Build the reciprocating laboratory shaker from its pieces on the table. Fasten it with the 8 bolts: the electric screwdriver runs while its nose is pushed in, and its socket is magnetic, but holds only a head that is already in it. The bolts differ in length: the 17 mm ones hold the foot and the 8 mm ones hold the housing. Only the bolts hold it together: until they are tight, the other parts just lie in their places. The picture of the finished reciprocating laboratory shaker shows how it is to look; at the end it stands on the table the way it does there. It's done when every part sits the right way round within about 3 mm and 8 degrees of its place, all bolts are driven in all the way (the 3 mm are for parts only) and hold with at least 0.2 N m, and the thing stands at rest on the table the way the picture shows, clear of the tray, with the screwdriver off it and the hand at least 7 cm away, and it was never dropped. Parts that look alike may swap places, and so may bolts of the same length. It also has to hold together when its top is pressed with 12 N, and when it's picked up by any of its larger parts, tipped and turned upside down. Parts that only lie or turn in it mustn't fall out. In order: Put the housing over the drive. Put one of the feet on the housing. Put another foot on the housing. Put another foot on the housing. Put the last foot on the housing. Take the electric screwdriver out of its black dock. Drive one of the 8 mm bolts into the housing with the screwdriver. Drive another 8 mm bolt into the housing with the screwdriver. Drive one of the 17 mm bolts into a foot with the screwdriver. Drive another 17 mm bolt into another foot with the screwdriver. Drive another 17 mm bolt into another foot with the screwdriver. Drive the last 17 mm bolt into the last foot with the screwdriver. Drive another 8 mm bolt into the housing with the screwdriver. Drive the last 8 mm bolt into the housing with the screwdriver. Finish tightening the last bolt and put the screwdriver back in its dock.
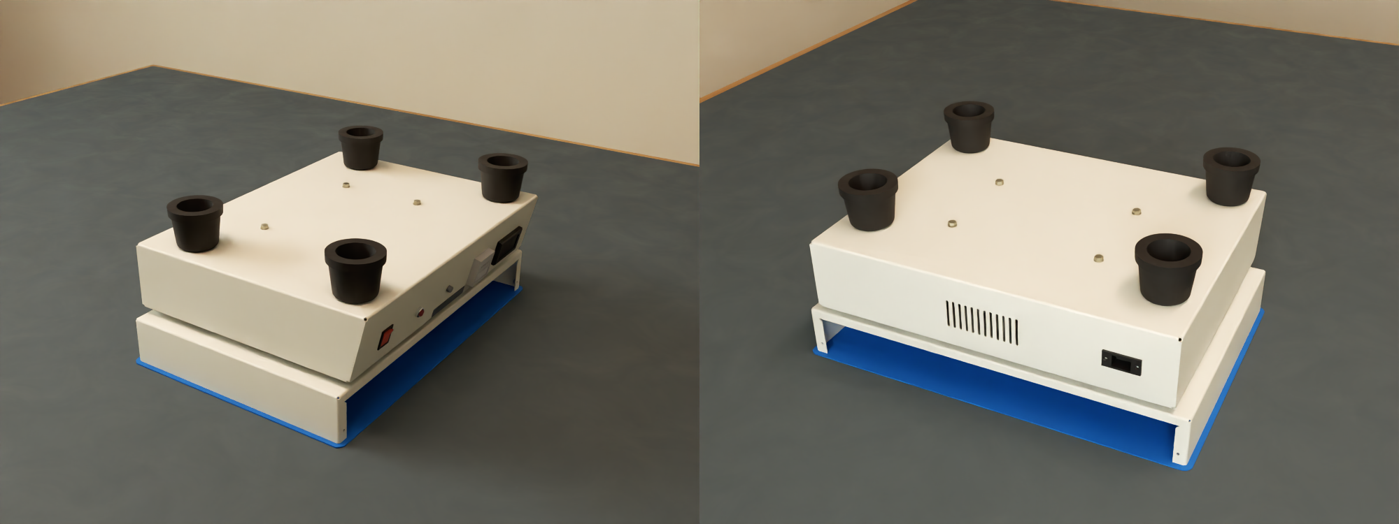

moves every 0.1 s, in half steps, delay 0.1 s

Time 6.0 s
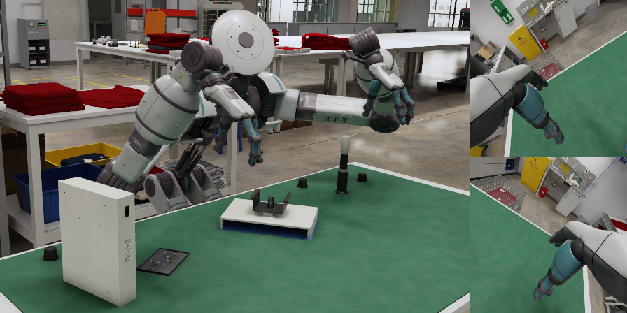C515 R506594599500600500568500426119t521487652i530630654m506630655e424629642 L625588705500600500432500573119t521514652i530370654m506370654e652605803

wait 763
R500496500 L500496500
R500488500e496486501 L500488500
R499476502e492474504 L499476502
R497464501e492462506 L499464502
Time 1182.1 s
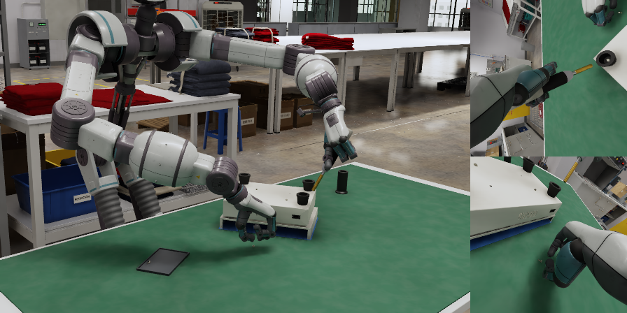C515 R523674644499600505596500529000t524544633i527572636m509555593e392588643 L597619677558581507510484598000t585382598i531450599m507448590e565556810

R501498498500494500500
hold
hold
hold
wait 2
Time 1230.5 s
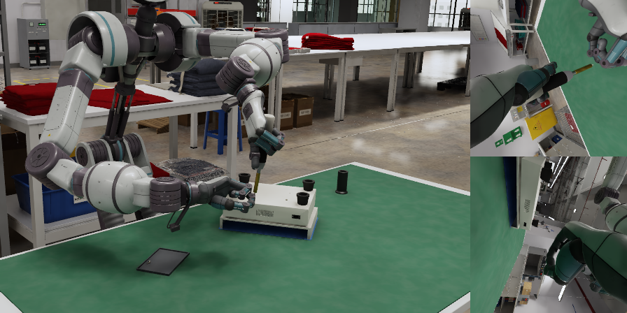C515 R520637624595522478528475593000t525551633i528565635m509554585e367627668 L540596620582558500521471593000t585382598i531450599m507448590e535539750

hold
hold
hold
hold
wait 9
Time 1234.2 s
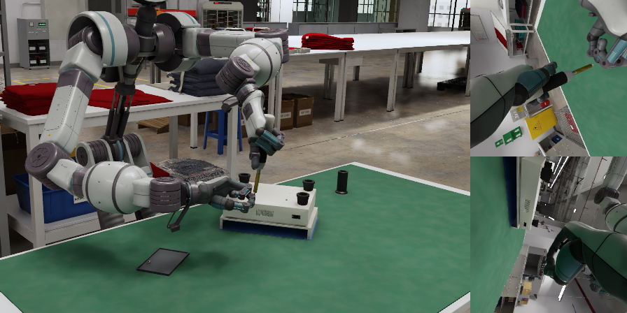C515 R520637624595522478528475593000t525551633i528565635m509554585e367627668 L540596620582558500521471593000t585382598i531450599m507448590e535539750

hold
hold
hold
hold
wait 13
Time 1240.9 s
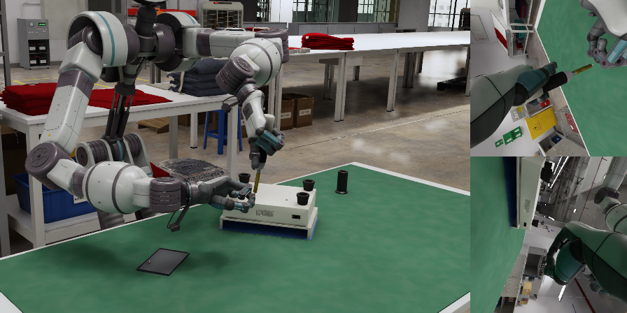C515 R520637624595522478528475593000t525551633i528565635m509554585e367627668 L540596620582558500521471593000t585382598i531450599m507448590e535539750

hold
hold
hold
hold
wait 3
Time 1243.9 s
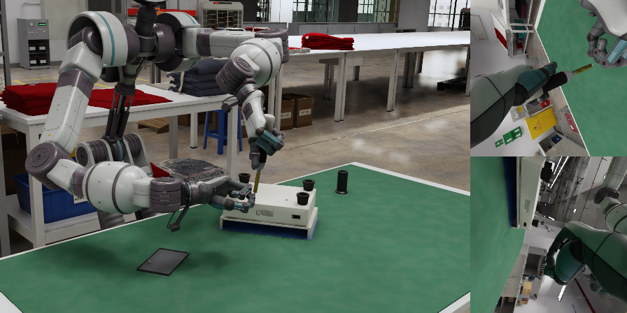C515 R520637624595522478528475593000t525551633i528565635m509554585e366627668 L540596620582558500521471593000t585382598i531450599m507448590e536539751

R470508502507506504500e461492502 L495504551498496499500
R460512501512510508500 L495510572499496497500
R451518500519516513500 L494518587499494497500
R448520497522520516500 L494526597499492497500e544502557
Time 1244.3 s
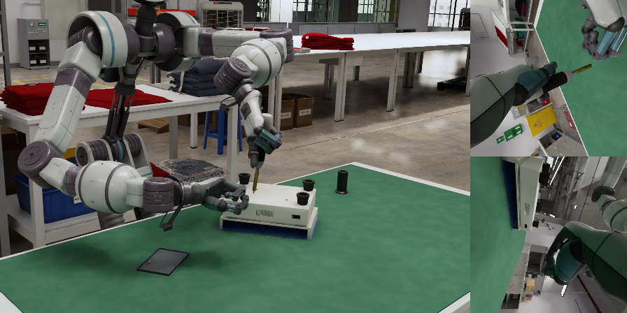C515 R511640624592530473536469588000t525551633i528565635m509554585e356625668 L539598634583556501518472594000t585382598i531450599m507448589e543539760

R449522493524522517500 L497530602497492497500
R450520492526522517500 L498528605497492495500
R452522492527522520500 L499528609499492496500e538506562
R453520490525522519500 L498526607499492496500
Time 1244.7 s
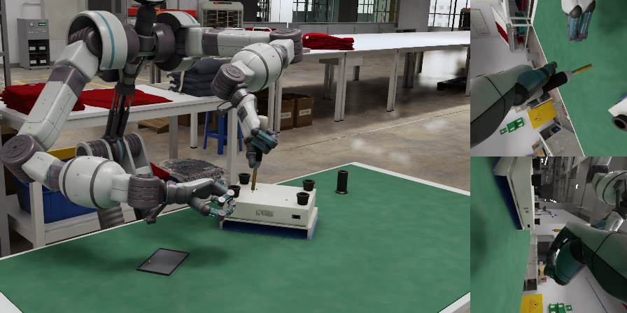C515 R502644623583545467551461576000t525551633i528565635m509554585e343618667 L538603652585553502514474595000t585382598i531450599m507448589e552541773

R453520490525522519500e445440475 L496522604499492497500
R453524490527524520500 L494528604499490497500e528510554
R455518489525524519500 L497528602499490496500
R457518490526522517500 L497526596499492496500
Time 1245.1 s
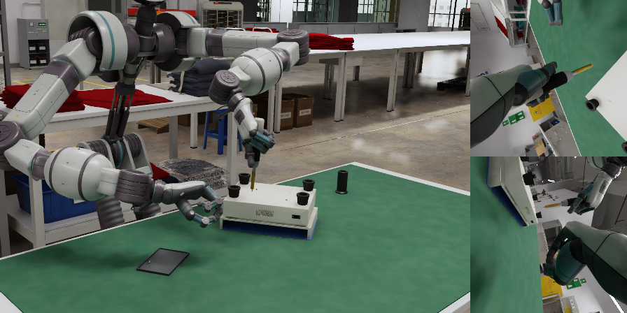C515 R492650620570562464569457559000t525551633i528565635m509554585e333605661 L537608674586550505508475597000t585382598i531450599m507448589e558542786

R455524489527522520500 L495526589501492498500
R456524487527522520500 L495518570501494498500e513508532
R453522484525524519500 L499514548501494498500
R453524488525522519500 L499510527
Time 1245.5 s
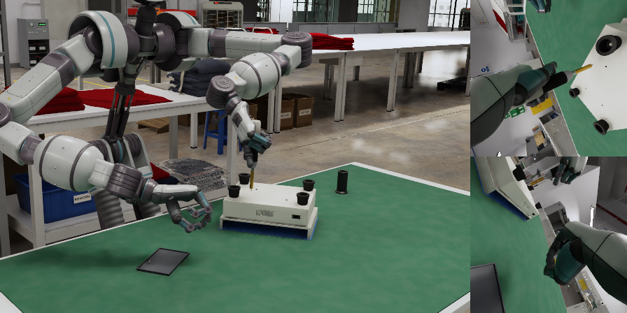C515 R483655618555577467582458539000t525551633i528565635m509554585e328588654 L536613690587548508504476597000t585382598i531450599m507448589e562545794

R453518488525522519500e493416470 L498502512
R455518489527522520500
R455522489528522518500e497446484 L500500500
R456520487526522517500
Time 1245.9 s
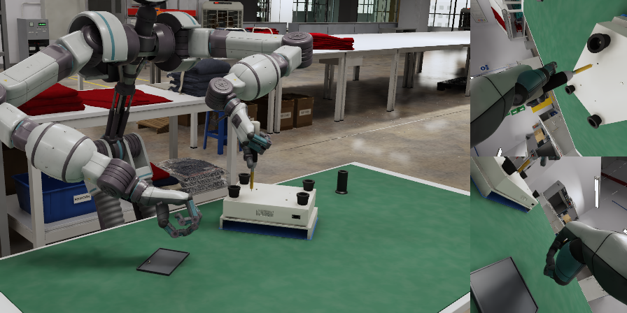C515 R471660615537590476593465515000t525551633i528565635m509554585e328574649 L536614693587547510503475597000t585382598i531450599m507448589e562545794

R452526486527524520500
R453522484527524520500
R450524485527524520500
R450524485527522520500
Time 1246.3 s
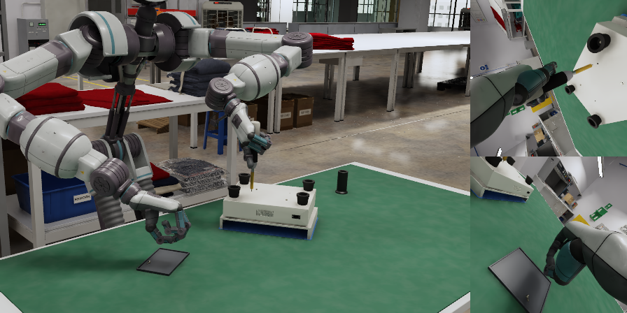C515 R462665613524596487597476496000t525551633i528565635m509554585e326569649 L536614693587547510503475597000t585382598i531450599m507448589e562545794

R452524486526522522500
R456522487525522519500
R460520488521520518500
R466516488518516515500
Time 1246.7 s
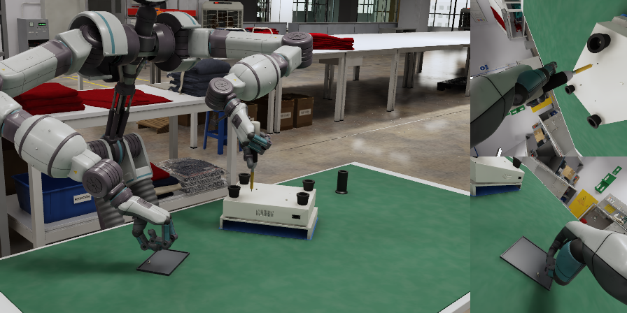C515 R452670611510600502597491478000t525551633i528565635m509554585e326568649 L536614693587548510503475597000t585382598i531450599m507448589e562545794

R477512492513512511500
R487508494509508505500
R494504498
hold
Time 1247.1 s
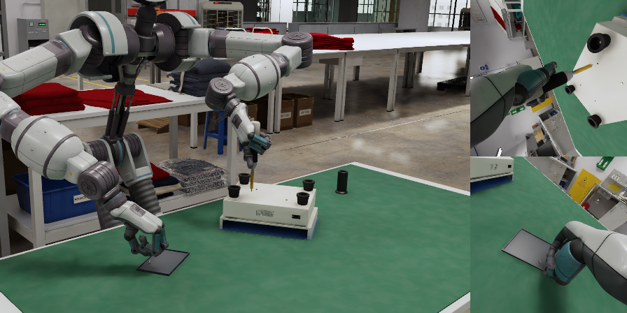C515 R447673610504599510595500470000t525551633i528565635m509554585e326568649 L536614693587548510503475597000t585382598i531450599m507448589e562545794

hold
hold
hold
hold
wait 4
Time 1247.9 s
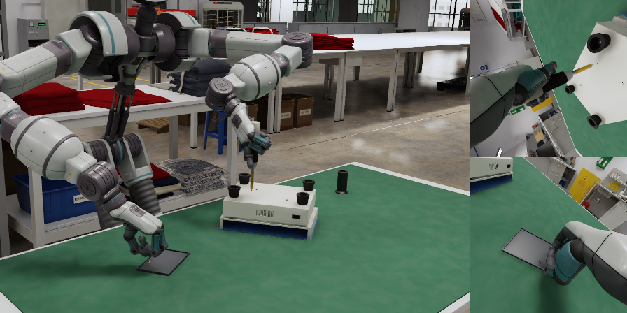C515 R447673610504599510596500470000t525551633i528565635m509554585e326568649 L536614693587548510503475597000t585382598i531450599m507448589e562545794

hold
hold
hold
hold
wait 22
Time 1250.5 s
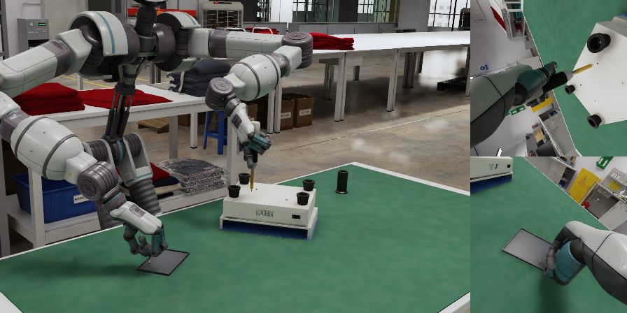C515 R447673610504599510596500470000t525551633i528565635m509554585e326568649 L536614693587548510503475597000t585382598i531450599m507448589e562545794

hold
hold
hold
hold
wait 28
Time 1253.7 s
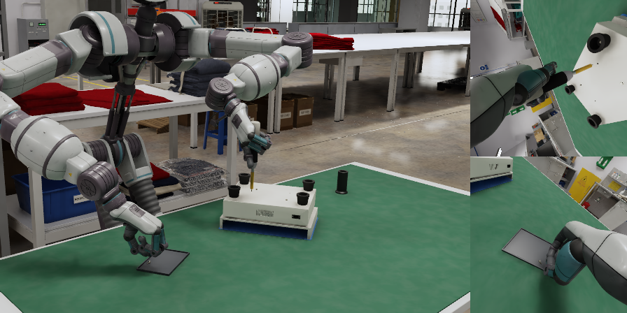C515 R447673610504599510596500470000t525551633i528565635m509554585e326568649 L536614693587548510503475597000t585382598i531450599m507448589e562545794

hold
hold
hold
hold
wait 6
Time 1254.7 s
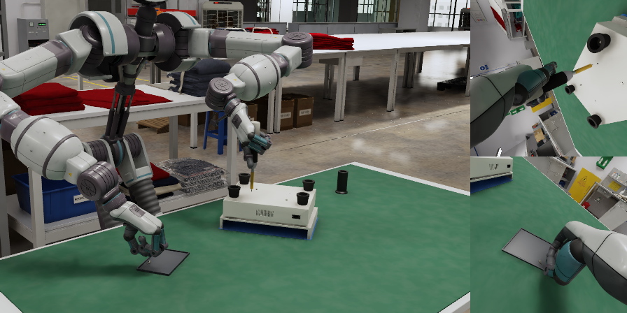C515 R447673610504599510596500470000t525551633i528565635m509554585e326568649 L536614693587548510503475597000t585382598i531450599m507448589e562545794

hold
hold
hold
hold
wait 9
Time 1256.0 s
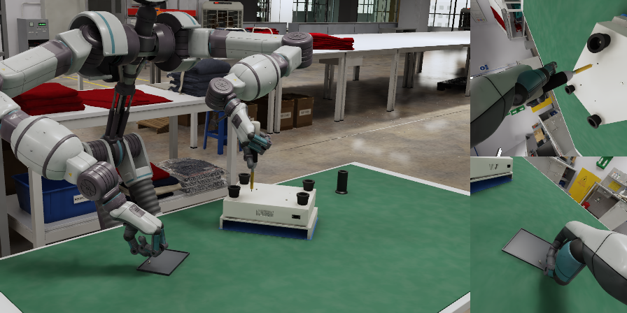C515 R447673610504599510596500470000t525551633i528565635m509554585e326568649 L536614693587548510503475597000t585382598i531450599m507448589e562545794

hold
hold
hold
hold
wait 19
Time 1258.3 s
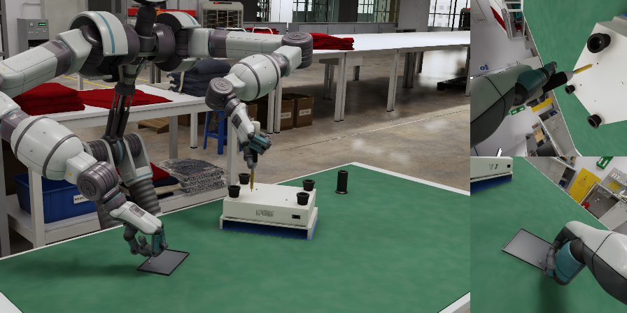C515 R447673610504599510596500470000t525551633i528565635m509554585e326568649 L536614693587548510503475597000t585382598i531450599m507448589e562545794

hold
hold
hold
hold
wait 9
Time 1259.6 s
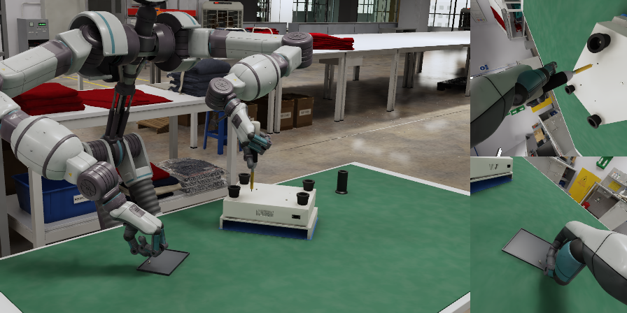C515 R447673610504599510596500470000t525551633i528565635m509554585e326568649 L536614693587548510503475597000t585382598i531450599m507448589e562545794

hold
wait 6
L499500502
L499504502
L499508502
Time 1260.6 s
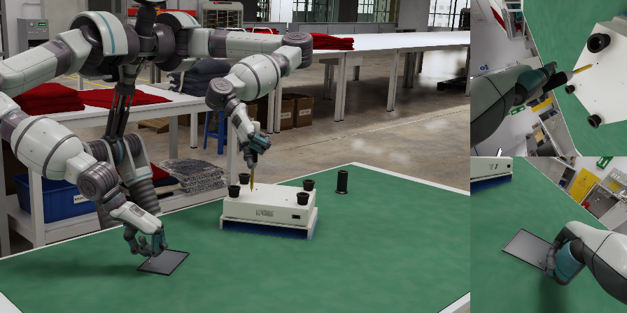C515 R447673610504599510596500470000t525551633i528565635m509554585e326568649 L536614693587548510503475597000t585382598i531450599m507448589e562545794

L501514503
L501516503
L499514502
L497510501
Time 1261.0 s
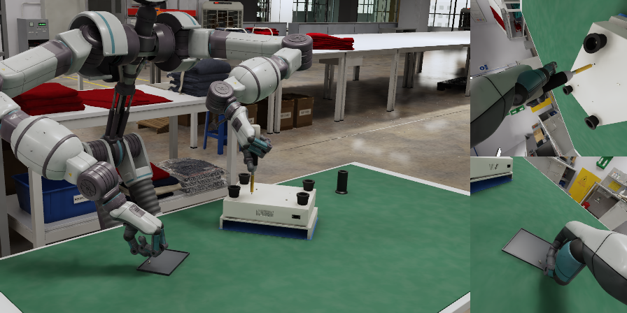C515 R447673610504599510596500470000t525551633i528565635m509554585e326568649 L537617693587548510503475597000t585382598i531450599m507448589e562547794

L497506501
L499504502
L500502500
L498502499
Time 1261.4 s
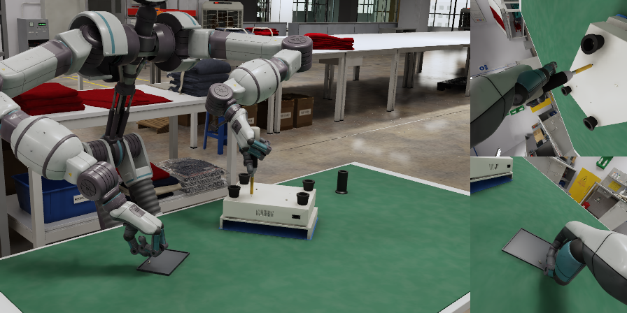C515 R447673610504599510596500470000t525551633i528565635m509554585e326568649 L537619693587547510503475597000t585382598i531450599m507448589e562548794

L498502499
hold
hold
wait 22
R500500500499502502500
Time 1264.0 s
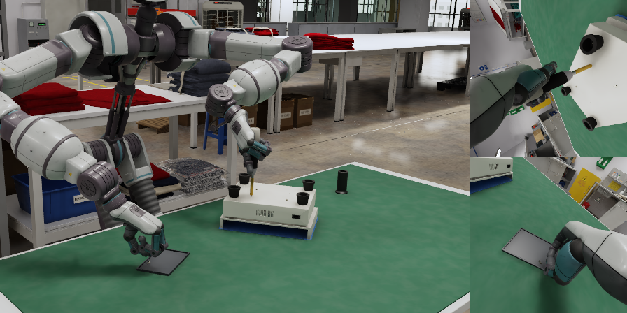C515 R447673610504599510596500470000t525551633i528565635m509554585e326568649 L536619693587547510503475597000t585382598i531450599m507448589e562549794

R499502502499508502500t500498499i500502500m500500503
R498504506500516500500t500494500i499506501m500500506 L500500500
R499506510500524500500t500493501i499508501m500500506 L502502501500500500500
R501506511500530500500t500494501m500500506 L502504501e499496497
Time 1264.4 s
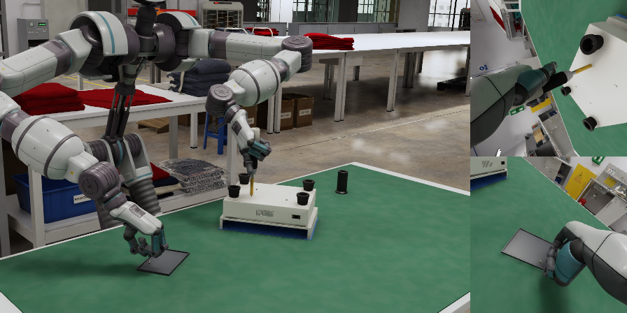C515 R447673611504599510592500461000t524546633i527570635m509554590e325568649 L537619693588547510503475597000t585382598i531450599m507448589e562549794

R501506511500532500500m500500503 L500506500500500500500
R499506510500534500500 L501508503501500498500
R499506510498534499500 L501510503
R501506509498532499500
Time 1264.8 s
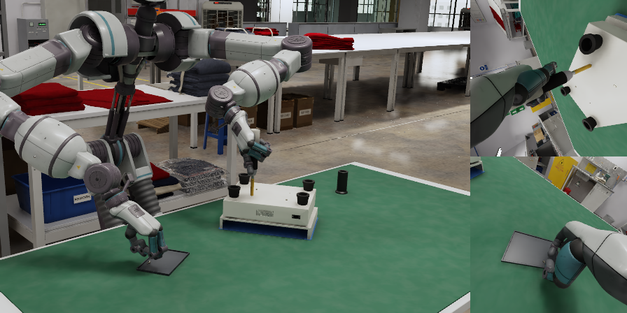C515 R447675613507599508579500438000t524543633i527573636m509554593e323569650 L537620693588547510503475597000t584382598i531450598m507448589e561549794

R500510506500526500500
R501512504500518500500 L501506503
R501514503
R501516503 L500506500
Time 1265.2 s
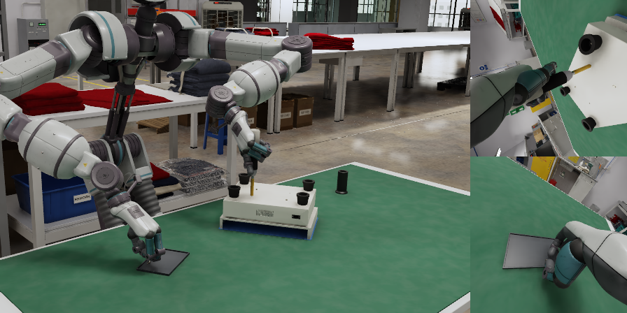C515 R447677614508599508572500430000t524543633i527573636m509554593e323571651 L537620694588547510503476597000t584382598i531450598m507448589e562549794

R500514500
R500508500500504500500 L501506498
R501502498500510500500 L503506499
R503502499500518500500 L504506499
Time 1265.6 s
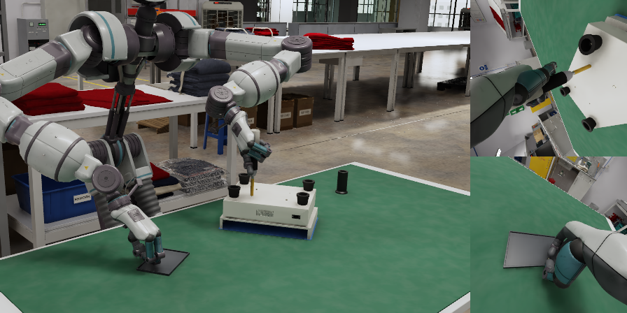C515 R447679614508599508569500428000t524543633i527573636m509554593e324573651 L537620693588547510503475597000t584382598i531450598m507448589e561549794

R503502499500528500500 L504506501
R501502498499536502500 L503506503
R501500496499540502500 L501506504
R503502497497540501500
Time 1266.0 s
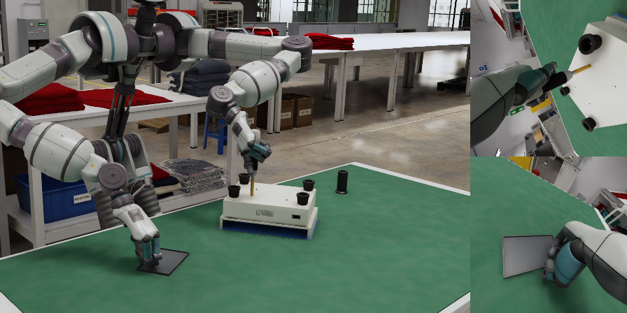C515 R447679614509599506548501412000t524543633i527573636m509554593e325576652 L537620694587548510503475597000t584382598i531450598m507448589e562549794

R504502499498540499500 L499506502
R503504499500540500500
R501504498499540502500e524524498 L498506499
R501504498499540502500 L501506498
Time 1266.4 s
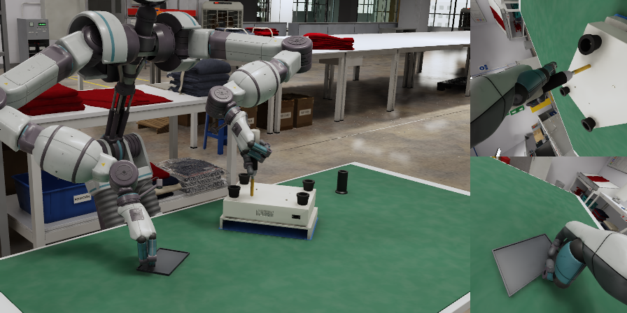C515 R447679613511599502522500402000t524543633i527573636m509554593e328582652 L536620693588547510503476597000t584382598i531450598m507448589e562549794

R503502499499540502500 L503506497
R501504498499540502500
R501500498499540502500 L504506501
R501500498499540502500
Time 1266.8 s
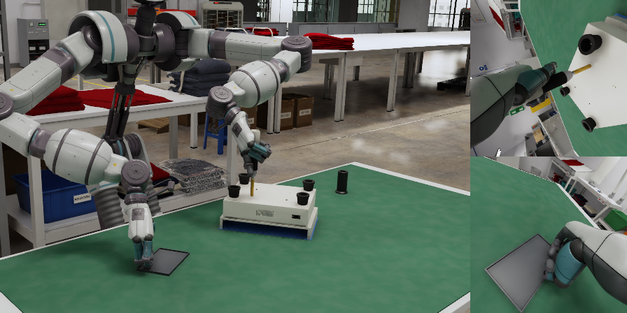C515 R447679613511599500493500400000t524543633i527573636m509554593e333588652 L537621693587547510503475597000t584382598i531450598m507448589e561549794

R501500498499540502500 L501506503
R501502498499540502500e537528498
R501502498499540502500
R501500496499540502500
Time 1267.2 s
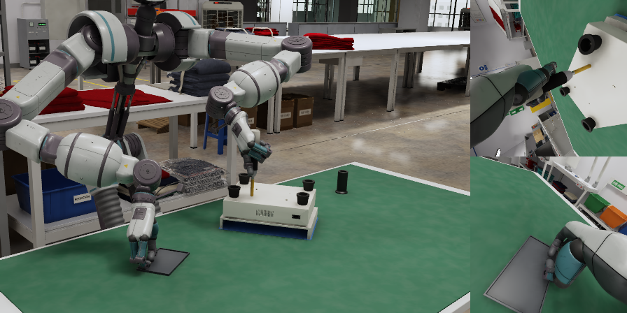C515 R447679612511599496469500405000t524543633i527573636m509554593e339593652 L537621693587548510503475597000t584382598i531450598m507448589e561549794

R501500498501540503500
R501500498501540503500 L500506500
R500502500501540503500
R500502500499538502500
